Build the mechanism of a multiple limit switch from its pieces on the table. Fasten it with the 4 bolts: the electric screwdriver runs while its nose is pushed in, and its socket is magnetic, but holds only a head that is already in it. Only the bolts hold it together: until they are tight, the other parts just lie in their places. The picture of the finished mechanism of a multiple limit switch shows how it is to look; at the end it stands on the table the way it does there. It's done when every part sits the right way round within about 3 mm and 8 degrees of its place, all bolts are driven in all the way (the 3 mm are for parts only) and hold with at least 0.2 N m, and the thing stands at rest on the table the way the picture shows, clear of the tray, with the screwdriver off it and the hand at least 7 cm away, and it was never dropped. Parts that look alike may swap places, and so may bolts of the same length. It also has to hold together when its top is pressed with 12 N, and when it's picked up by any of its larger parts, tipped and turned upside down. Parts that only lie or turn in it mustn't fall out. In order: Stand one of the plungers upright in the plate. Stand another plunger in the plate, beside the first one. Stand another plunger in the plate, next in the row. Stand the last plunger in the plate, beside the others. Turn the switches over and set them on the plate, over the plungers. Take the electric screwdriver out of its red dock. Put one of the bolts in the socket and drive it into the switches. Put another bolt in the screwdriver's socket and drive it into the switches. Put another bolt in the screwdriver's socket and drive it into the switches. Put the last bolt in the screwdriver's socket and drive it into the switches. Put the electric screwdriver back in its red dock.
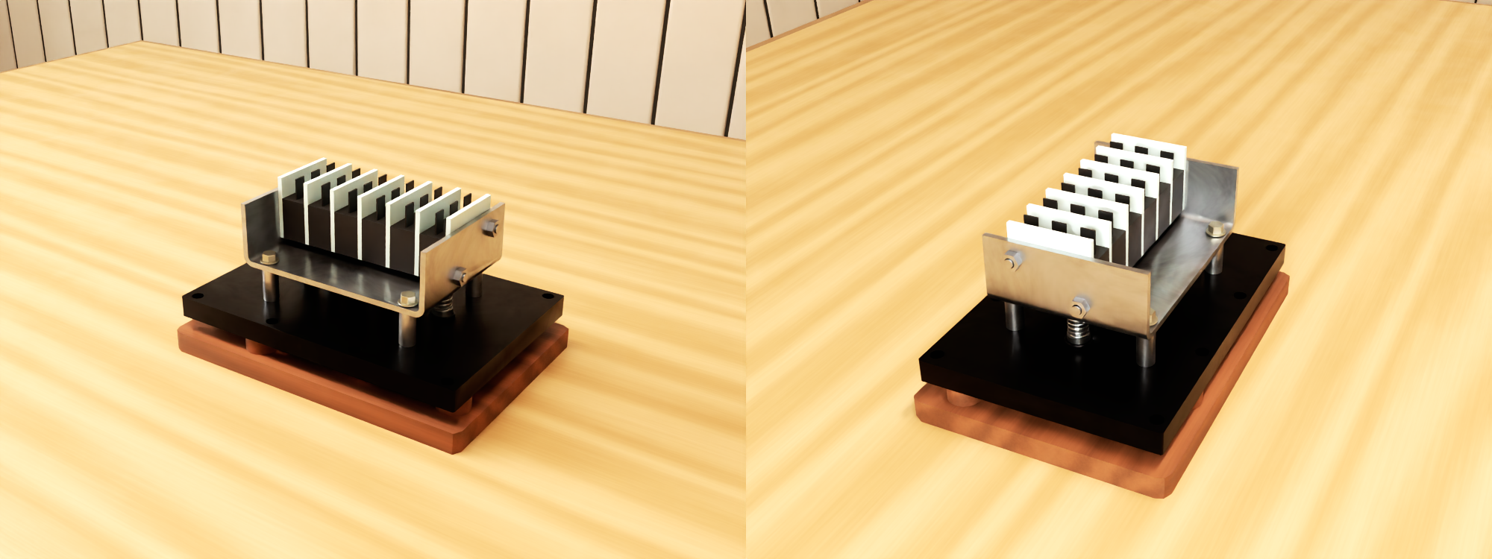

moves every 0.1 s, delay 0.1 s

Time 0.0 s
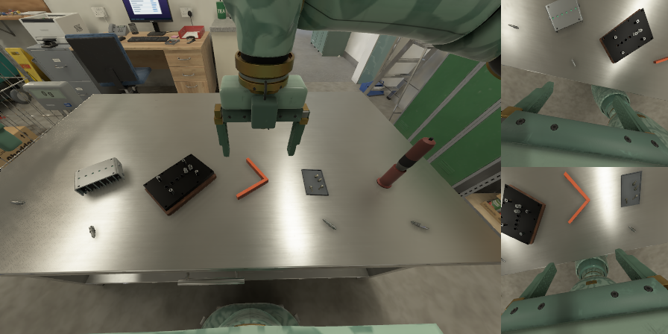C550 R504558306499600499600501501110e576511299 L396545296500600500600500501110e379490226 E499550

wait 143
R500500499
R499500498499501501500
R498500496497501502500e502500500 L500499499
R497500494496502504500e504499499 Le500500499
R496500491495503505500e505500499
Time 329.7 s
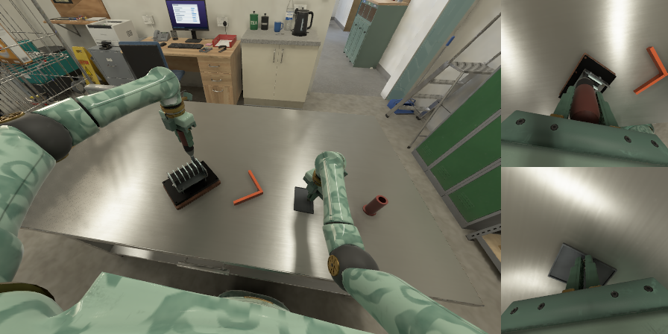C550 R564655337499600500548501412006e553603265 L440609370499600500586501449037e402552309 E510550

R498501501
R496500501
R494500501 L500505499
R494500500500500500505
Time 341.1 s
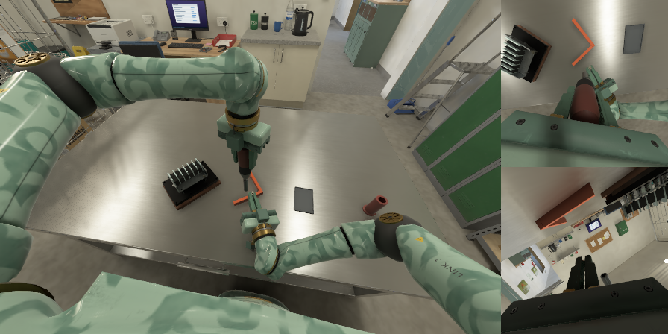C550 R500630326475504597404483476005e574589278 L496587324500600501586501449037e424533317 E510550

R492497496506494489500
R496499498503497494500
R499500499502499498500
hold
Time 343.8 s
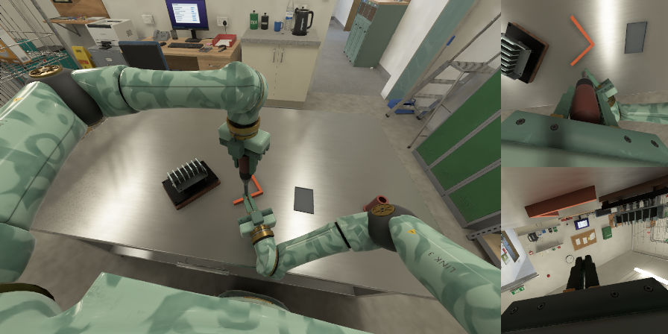C550 R497629325468499595405500468005e572586280 L496591323500600500586500449037e424537317 E510550

L500504500
L500504500
L500504500
L500504499
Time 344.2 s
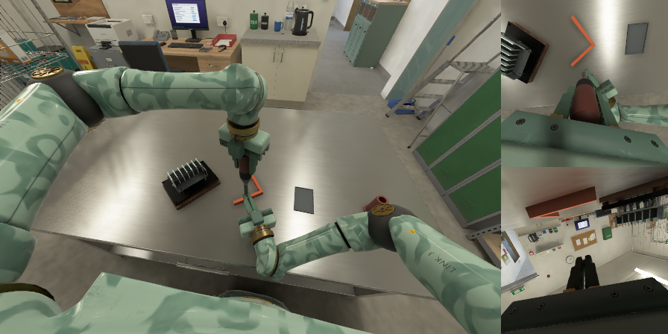C550 R497630325468500595405500468005e572586280 L496592324500600500586500450037e424537317 E510550

hold
L500502499
hold
hold
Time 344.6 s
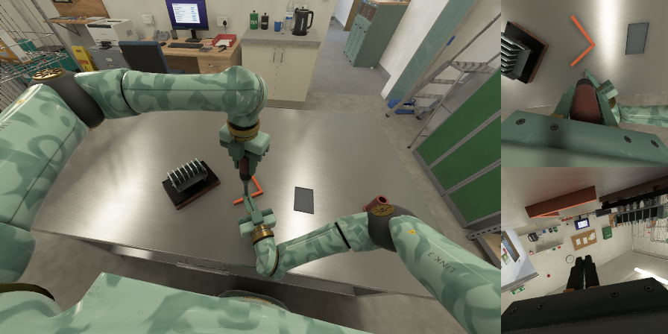C550 R497630325468500595405500468005e572587280 L496593324500600500586500450037e425538317 E510550

L499500499
L499497499
L500497499
R500498499500500500500
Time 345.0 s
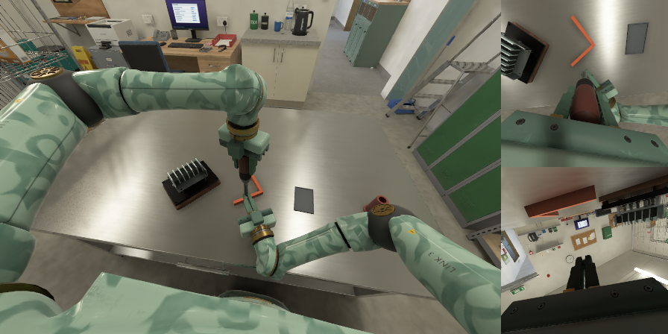C550 R497629325468499595405500468005e572586280 L496592324500600500586500450037e424537317 E510550

hold
hold
hold
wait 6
R500500500500500500515
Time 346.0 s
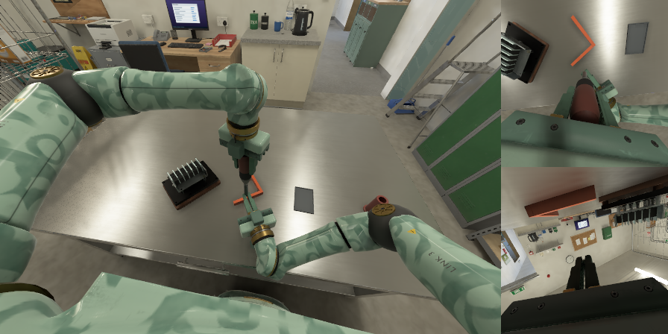C550 R497629325468500595405500468005e572586280 L496592324500600500586500450037e424537317 E510550

hold
hold
hold
L500496499
L500493499
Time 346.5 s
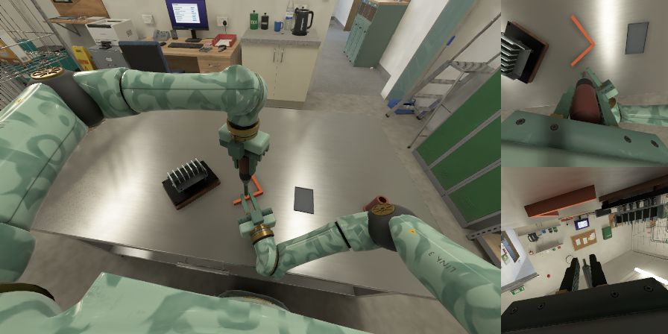C550 R497629325468500595405500468020e572586280 L496593324500600500586500450037e424537317 E510550

R501499498 L500491500
R502499495 L500488500
R502499493 L500488499
R503500492 L500490499
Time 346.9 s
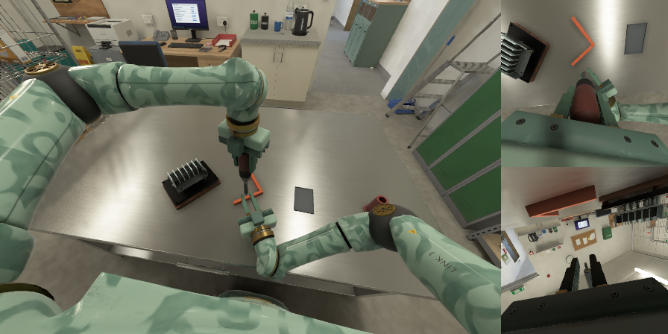C550 R497629324468500595405500468020e573586280 L496589324500600500586500450037e424535317 E510550

R503500494 L500492500
R501499497
hold
hold
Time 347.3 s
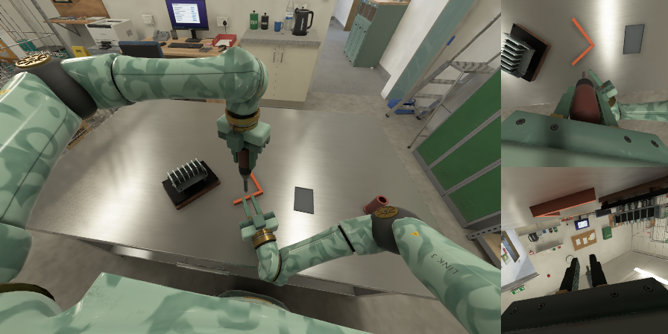C550 R498629322468500595405500468020e574587279 L496587324500600500586500450037e424533317 E510550

hold
hold
hold
hold
L500498499
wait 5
R504498501499502503500 L496499500500504500500
R510496504496504505500 L490499502500508500500
R517495508493507509500e512496498 L481499504500512500500
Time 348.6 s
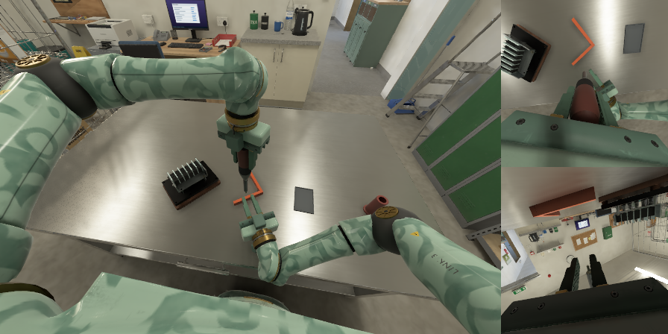C550 R499629322469500595405498469020e574587279 L495587324500600500585500447037e424533317 E510550

R523493513491510513500 L474499505500518500500
R528490514488513517500 L467500506500524500500
R533489513487515520500 L462502508500527500500
R535488512487517521500 L460501508500529500500
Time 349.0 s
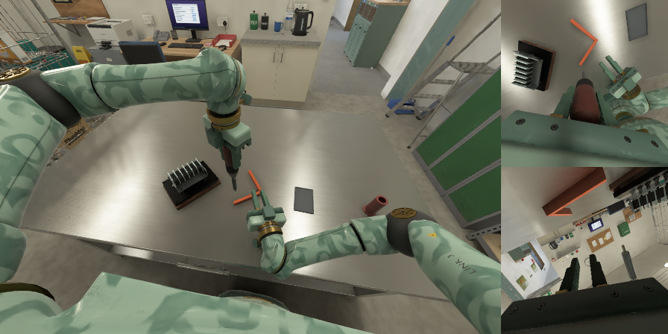C550 R510626328485511598405472489020e585587275 L482588327500600500564500423037e410539313 E510550

R535488510487518521500 L459500508500530501500
R535488508488519521500e518503487 L458500509500530501500e470514482
R534488506490519522500 L458500509500530500500
R533488504491520522500 L458500509500530500500
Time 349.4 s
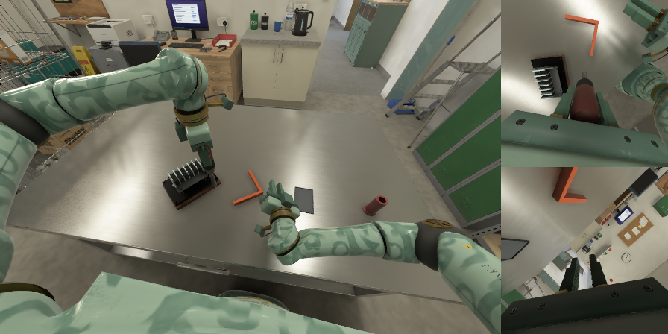C550 R524621332503526596418446518020e592588271 L466589331500600500528500404037e399544307 E510550

R533488502491520521500 L458500508501530500500
R533488501491520521500e510506486 L458501508501530501500
R534488500492521521500 L459501509500530501500
R534488500493522521500 L464500509500527500500
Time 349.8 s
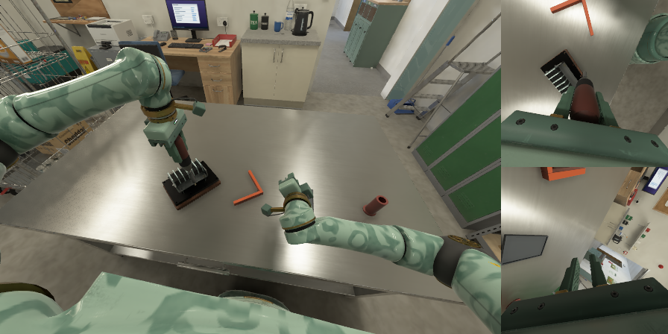C550 R538616333519544588450428547020e597591264 L448590336500600500482500402037e387548298 E510550

R533488499493522521500 L470500507500523500500
R532488497494522521500e502506489 L477499505500517501500
R532488496494522520500 L485499504500511501500
R534488495494522520500 L493499502500506500500
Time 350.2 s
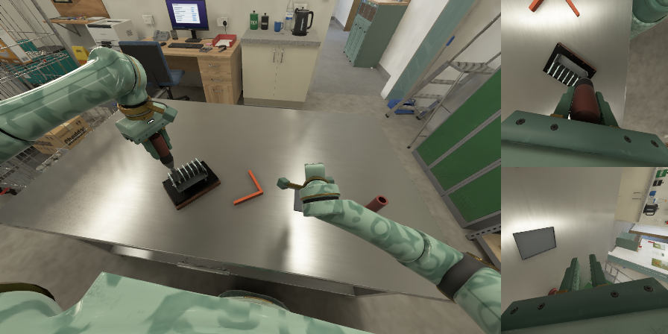C550 R555610332529563572499425566020e600595257 L433590340500600500448500415037e381550291 E510550

R534488493494522520500
R533486491494523520500
R532485490493523520500e493506498 L500498499501500500500
R533485488493522520500e502498501
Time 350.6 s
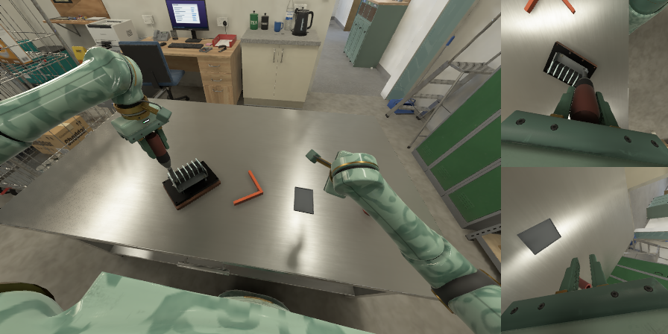C550 R569604329528578556544438565020e598598254 L432591340500600500445500417037e381550291 E510550

R533484485493522520500e526480501
R534483483493523520500e549459499
R536482482492523520500e557446492
R536482479491522520500e551446482
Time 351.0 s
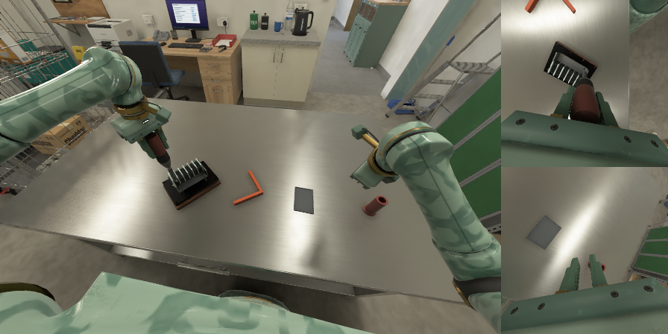C550 R584597322518590539579463548020e615583251 L432590340500600500445500417037e381550291 E510550

R535482475491521519500
R530484474491518517500
R525486476492515514500
R518490481494511510500
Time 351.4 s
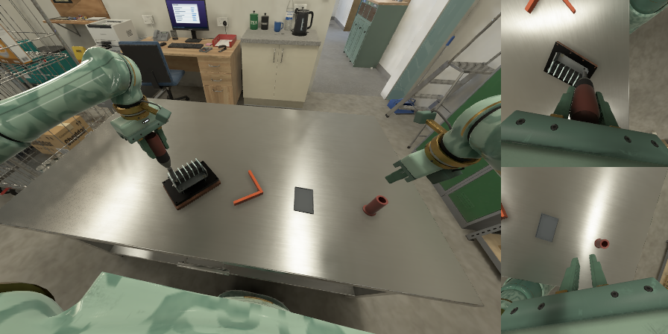C550 R597590313504597526596489527020e627570243 L432590340500600500445500417037e381550291 E510550

R511494486496507506500
R506496492498503503500
hold
hold
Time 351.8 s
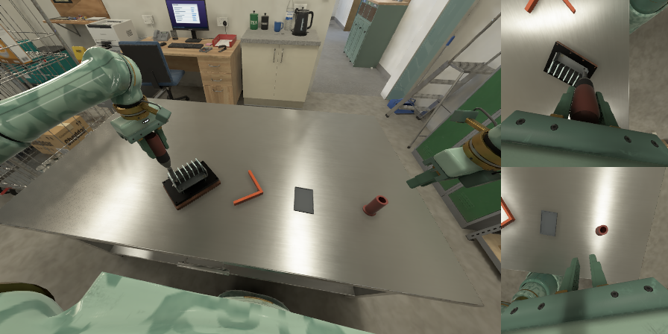C550 R602587307496598520599501516020e631564236 L432590340500600500445500417037e381550291 E510550

hold
hold
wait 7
L500501500
L499505500
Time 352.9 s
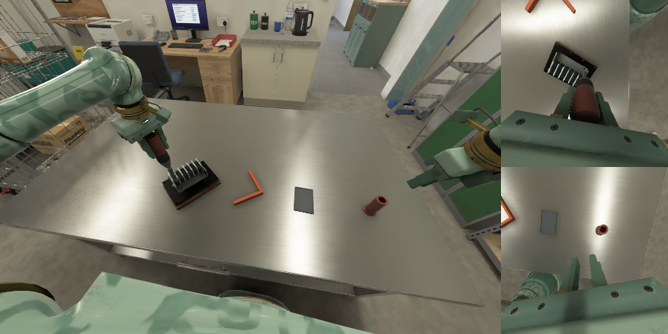C550 R602587307496598520599501517020e631564236 L432590340500600500445500417037e381550291 E510550

L499511499
L498515499
L499518499
L500518500
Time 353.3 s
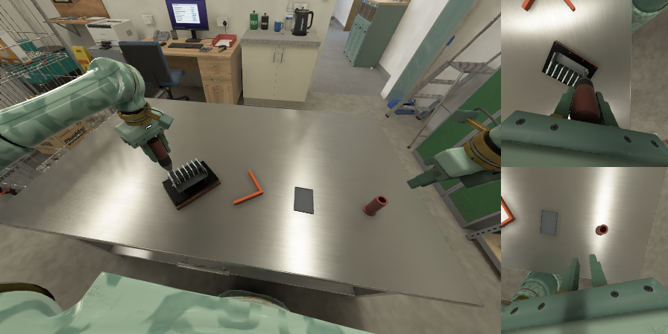C550 R602587307496598520599501517020e631564236 L432596340500600500445500417037e380552290 E510550

L501515500
L500511499
L500506498
hold
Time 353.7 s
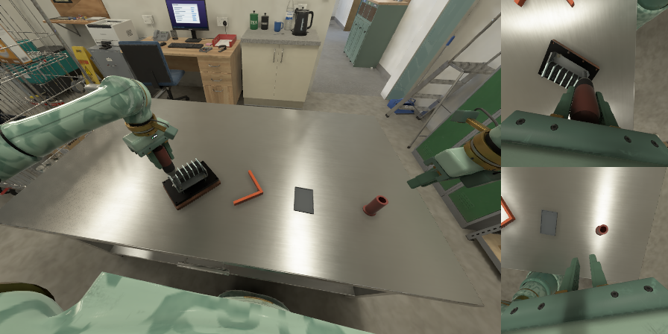C550 R602587307496598520599501517020e631564236 L432603340500600500445500417037e380556289 E510550

hold
hold
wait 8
L500500500
L501500501
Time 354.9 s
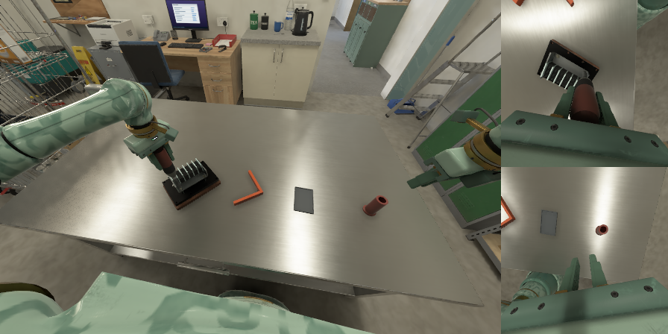C550 R602587307496598520599501517020e631564236 L432604340500600500445500417037e380556289 E510550

hold
hold
L500499499
hold
hold
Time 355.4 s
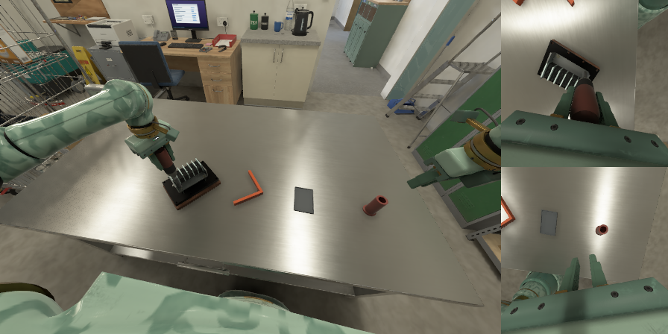C550 R602587307496598520599501517020e631564236 L432604340500600500445500417037e381556289 E510550

L500500499
L500503499
L500504499
L500504500
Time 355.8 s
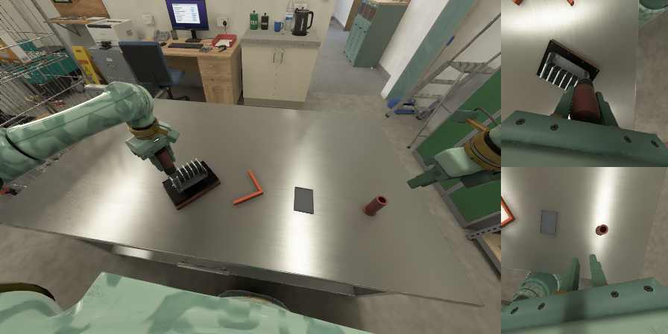C550 R602587307496598520599501517020e631564236 L432606340500600500445500417037e381557289 E510550

L500504500
L500504499
L500505499
R500500500
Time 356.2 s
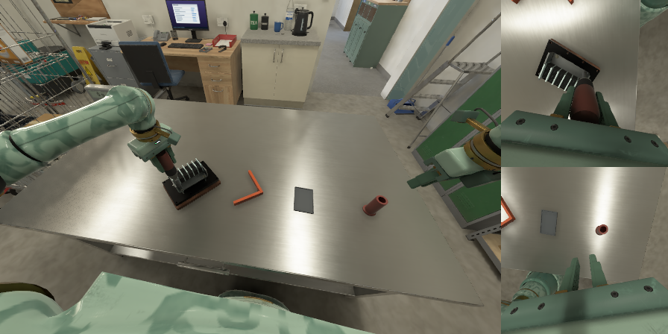C550 R602587307496598520599501517020e631564236 L432607340500600500445500417037e381557289 E510550

L500503500
hold
hold
hold
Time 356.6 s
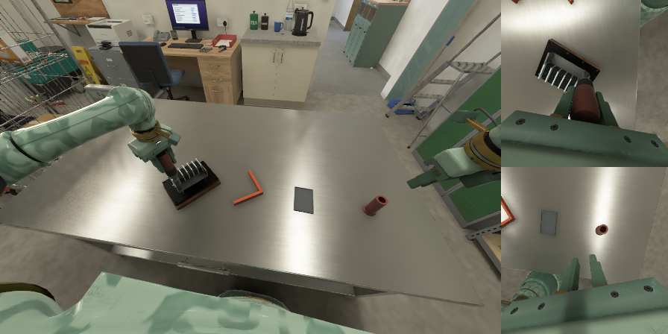C550 R602587307496598520599501517020e631564236 L432608340500600500445500417037e381558289 E510550

L500503500
hold
hold
L500503499
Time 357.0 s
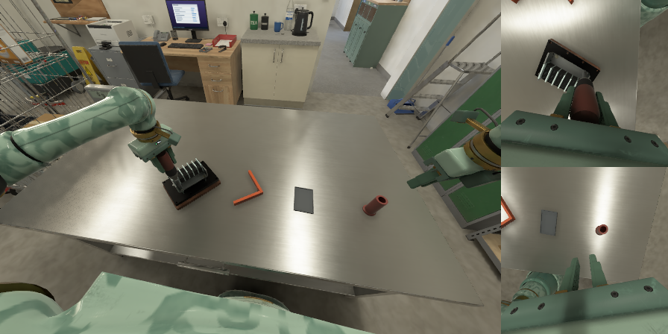C550 R602587307496598520599501517020e631564236 L432608340500600500445500417037e381558289 E510550

L500504499
hold
L500503500
L500504500
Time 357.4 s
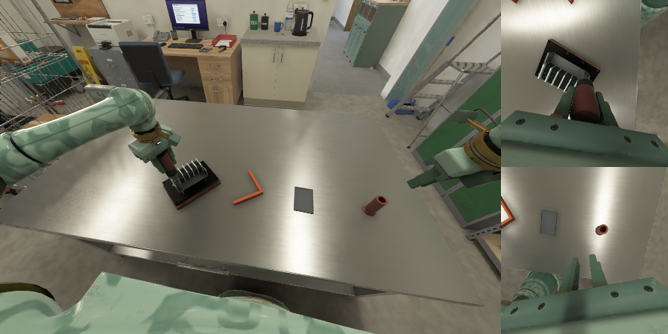C550 R602587307496598520599501517020e631564236 L432608340500600500445500416037e381558289 E510550

hold
hold
hold
L500504500
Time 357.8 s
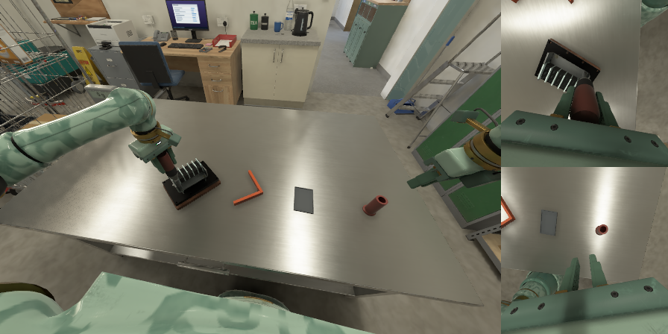C550 R602587307496598520599501517020e631564236 L432608340500600500445500416037e381558289 E510550

hold
hold
L500504500
hold
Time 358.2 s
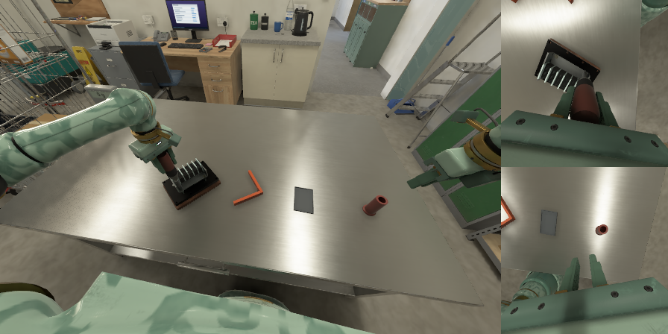C550 R602587307496598520599501517020e631564236 L432609340500600500445500416037e381558289 E510550

hold
hold
L500504499
hold
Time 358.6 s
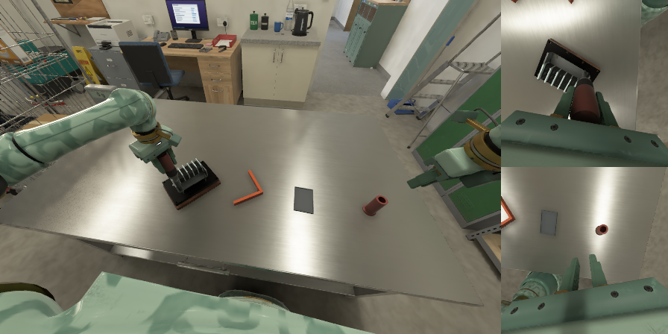C550 R602587307496598520599501517020e631564236 L432609340500600500445500416037e381558289 E510550

L500504500
hold
hold
hold
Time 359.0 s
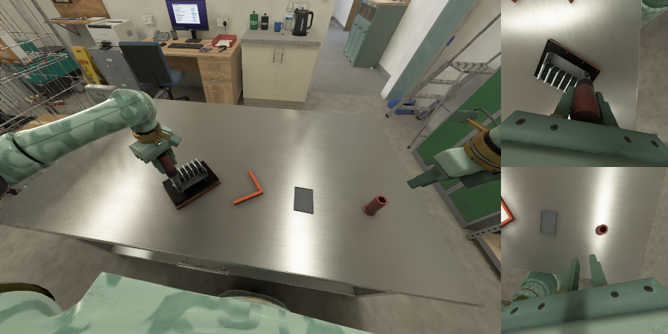C550 R602587307496598520599501517020e631564236 L432609340500600500445500416037e381558289 E510550

L500504499
hold
L500504500
hold
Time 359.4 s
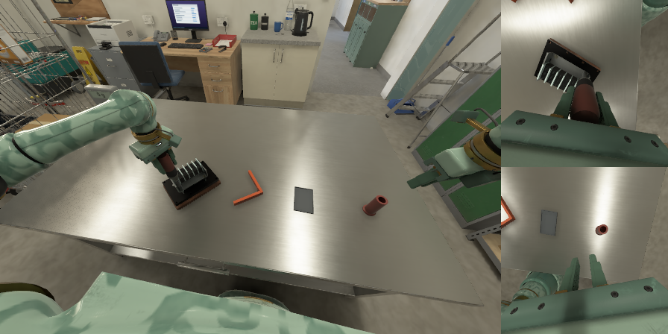C550 R602587307496598520599501517020e631564236 L432609340500600500445500416037e381558289 E510550

hold
L500504500
hold
L500504499
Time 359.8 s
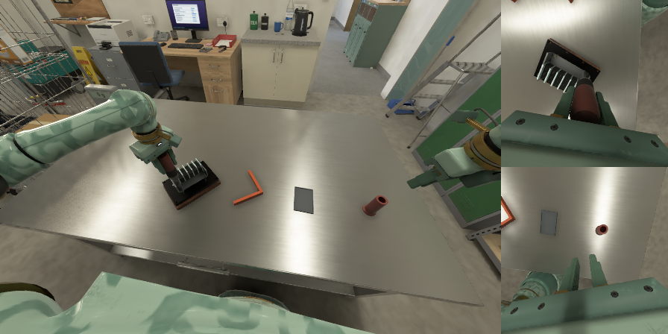C550 R602587307496598520599501517020e631564236 L432610341500600500445500417037e381558289 E510550

hold
L500504500
hold
hold
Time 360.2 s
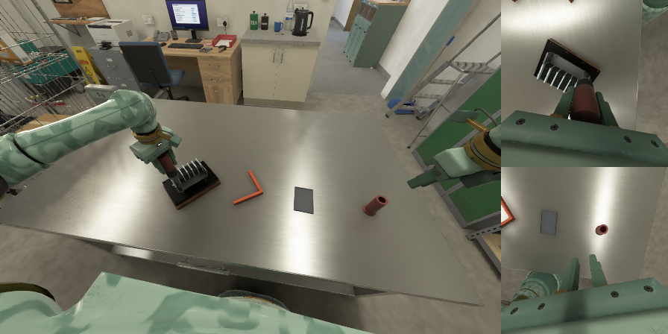C550 R602587307496598520599501517020e631564236 L432610341500600500445500416037e381558289 E510550

hold
hold
hold
hold
hold
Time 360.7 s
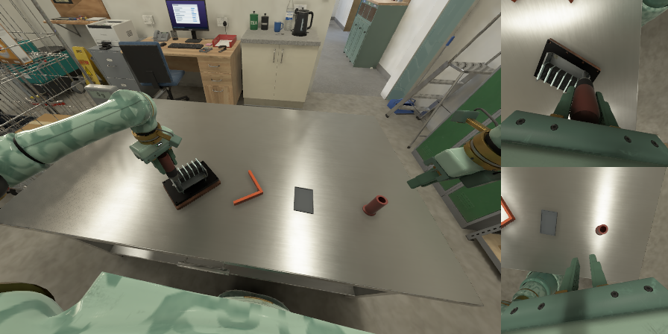C550 R602587307496598520599501517020e631564236 L432610341500600500445500416037e381558289 E510550

hold
hold
hold
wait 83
L500502499
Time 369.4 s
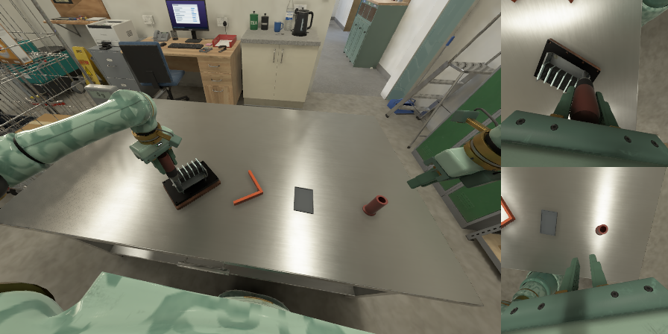C550 R602587307496598520599501517020e631564236 L432610341500600500445500417037e381559289 E510550

L500497499
L500489500
L501479500
L502467500
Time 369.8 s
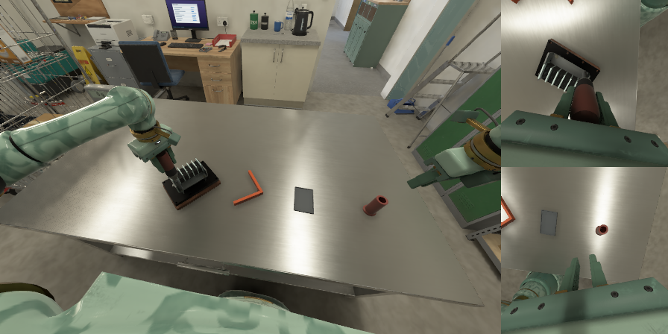C550 R602587307496598520599501517020e631564235 L432606340500600500445500417037e381557289 E510550

L505461500
L513463501500499500500
L526474504500497500500
L538484507500496500500
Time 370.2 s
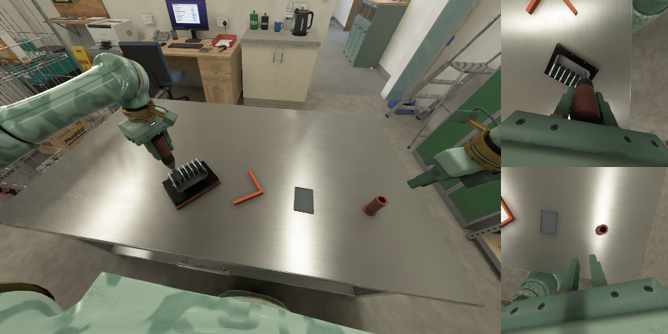C550 R602587307496598520599501517020e632564236 L436591341500600500446500416037e382551292 E510550

L544491509500496500500
L545494509500496500500
L544495508500496500500
L544495507500496499500
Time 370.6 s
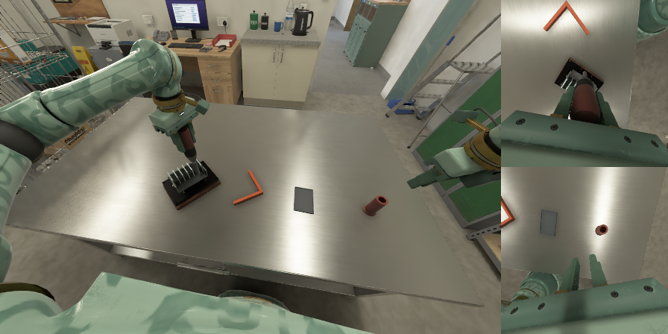C550 R602587307496598520599501517020e631564236 L455588345499600500452499413037e395549304 E510550

L544494508501496499500
L544494509501496500500
L544495509500496500500
L544495508500496499500
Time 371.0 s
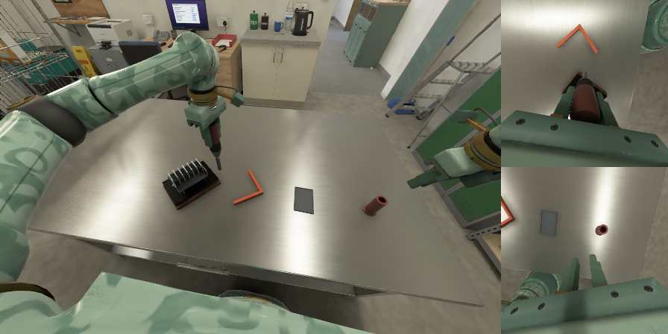C550 R602587307496598520599501517020e631564236 L475587348499600500457499410037e411547313 E510550

L543495508501496499500
L541495508501496499500e540499508
L536496507501497499500
L529497506501498500500
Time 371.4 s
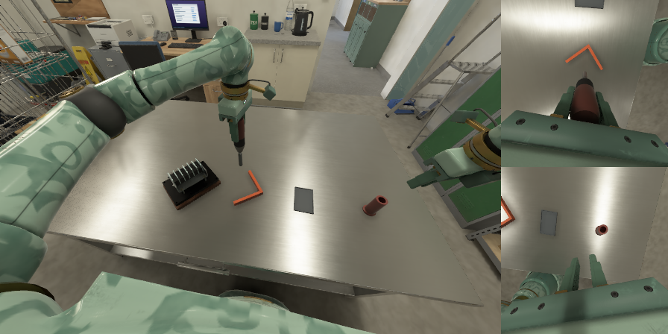C550 R602587307496598520599501516020e631564236 L495585352500600500463500407037e433545319 E510550

L521497504501498500500
L513497502
L505498501
hold
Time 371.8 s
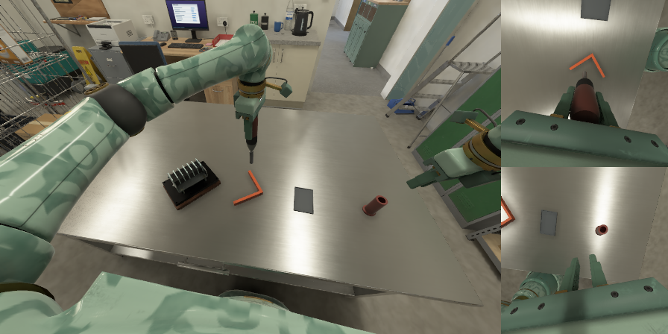C550 R602587307496598520599501517020e631564236 L501585354500600501465500406037e439544319 E510550

hold
hold
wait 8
B500496497
B500487492
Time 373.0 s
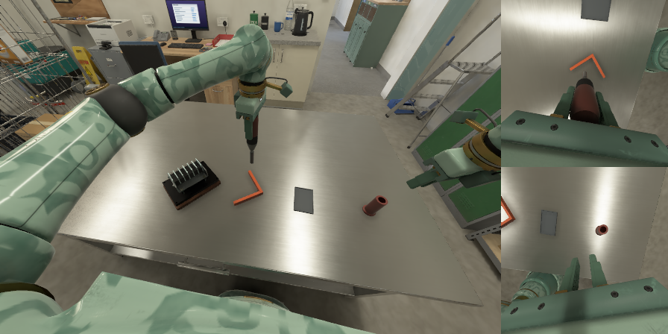C550 R602587307496598520599501517020e631564236 L501585354500600501465501406037e439544319 E510550

B499476485
B498467478
B498460474
B498456471
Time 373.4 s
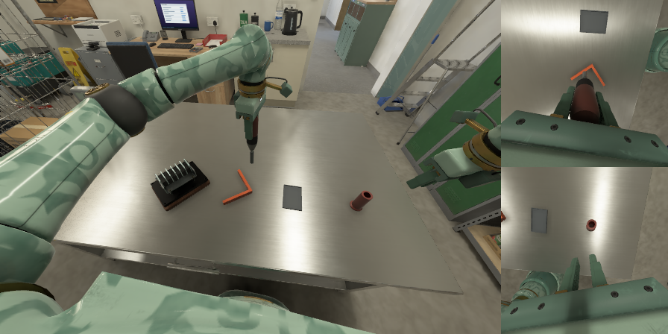C550 R602587307496598520599501517020e632564235 L501585354500600500465501406037e439544319 E510550

B498455471
B498458473
B499463476
B499472482
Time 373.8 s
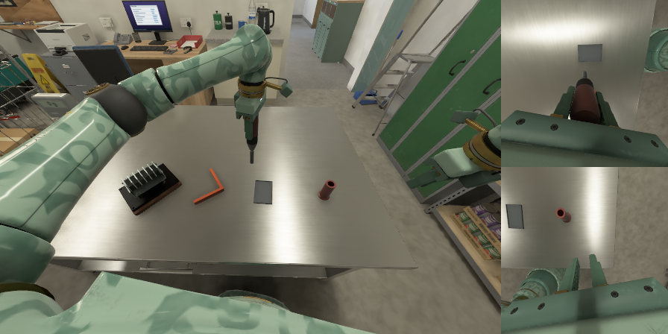C550 R602588307496598520599501517020e633564234 L501585354500600501465500406037e441544319 E510550

B499483489
B500492494
B502490494
B503480487
